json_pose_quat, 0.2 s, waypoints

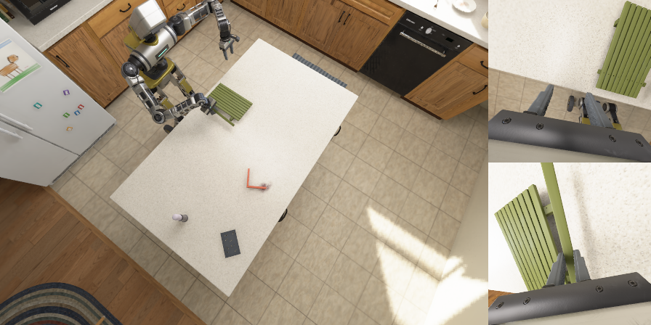R 504 -37 80, 20 34 -92, -12 -92 -36, 17. L 382 330 211, 17 -1 -99, 0 -100 1, 60. Base. Camera 1067 -610 1364, -13 27 -95, 84 54 4
{"right": {"position": [0.504, -0.037, 0.080], "rotation": [0.179, -0.977, 0.077, -0.089], "gripper": 0.017}, "left": {"position": [0.382, 0.330, 0.211], "rotation": [0.003, 0.996, 0.000, 0.086], "gripper": 0.060}, "base": [0.000, 0.000, 0.000]}

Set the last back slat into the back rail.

{"right": {"position": [0.498, -0.006, 0.072], "rotation": [0.203, -0.974, 0.046, -0.090], "gripper": 0.000}, "left": {"position": [0.382, 0.331, 0.211], "rotation": [0.002, 0.996, 0.000, 0.086]}}
